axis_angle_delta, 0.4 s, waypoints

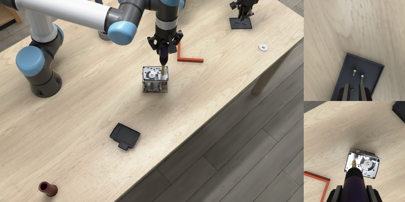R 440 -3 298, -1 0 -100, -43 -90 1, 35. L 422 578 71, -1 0 -100, -94 35 1, 13. Camera 916 -481 1163, -34 30 -89, 66 75 0

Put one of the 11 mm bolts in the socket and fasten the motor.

right position: 0.0 0.1 -0.5; rotation: -0.08 -1.00 0.00 0.5; gripper: 2.3
